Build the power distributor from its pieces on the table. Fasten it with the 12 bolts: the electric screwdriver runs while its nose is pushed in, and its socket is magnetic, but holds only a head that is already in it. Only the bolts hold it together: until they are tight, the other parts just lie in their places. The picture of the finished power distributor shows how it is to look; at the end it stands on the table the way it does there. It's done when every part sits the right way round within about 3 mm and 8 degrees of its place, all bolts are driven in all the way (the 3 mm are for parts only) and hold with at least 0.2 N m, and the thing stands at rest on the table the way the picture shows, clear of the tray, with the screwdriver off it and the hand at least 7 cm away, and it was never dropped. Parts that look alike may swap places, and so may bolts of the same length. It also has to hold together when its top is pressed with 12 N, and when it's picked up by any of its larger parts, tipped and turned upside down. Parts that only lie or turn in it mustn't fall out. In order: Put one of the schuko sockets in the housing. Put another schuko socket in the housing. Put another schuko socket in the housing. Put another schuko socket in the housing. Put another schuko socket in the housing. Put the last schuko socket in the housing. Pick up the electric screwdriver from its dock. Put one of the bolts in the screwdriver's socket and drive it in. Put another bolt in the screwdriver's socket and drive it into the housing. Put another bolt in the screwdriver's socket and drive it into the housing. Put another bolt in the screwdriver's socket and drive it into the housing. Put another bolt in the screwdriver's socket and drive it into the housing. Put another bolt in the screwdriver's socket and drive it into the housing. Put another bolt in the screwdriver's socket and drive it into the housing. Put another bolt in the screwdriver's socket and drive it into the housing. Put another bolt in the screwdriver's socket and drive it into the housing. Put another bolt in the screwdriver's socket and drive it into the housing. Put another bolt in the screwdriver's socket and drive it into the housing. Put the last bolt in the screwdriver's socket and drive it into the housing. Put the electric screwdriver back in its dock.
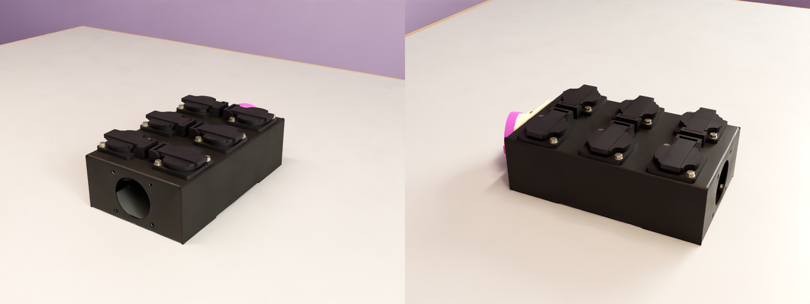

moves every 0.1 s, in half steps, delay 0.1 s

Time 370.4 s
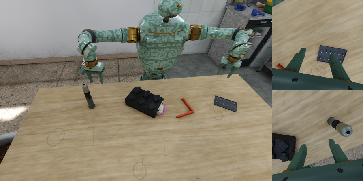C546 R439640401502600501401502512054e427602470 L657657434500600503585502448058e693611497

R412488505499492503500
R426494503501494502505
R453506501501496502500
R479518502499498503497
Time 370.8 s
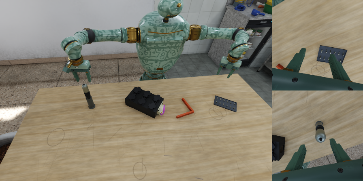C546 R424640402502600501400501507059e426602472 L657657434500600503585502448058e693611497

R494516500
R500506500500500500500
hold
hold
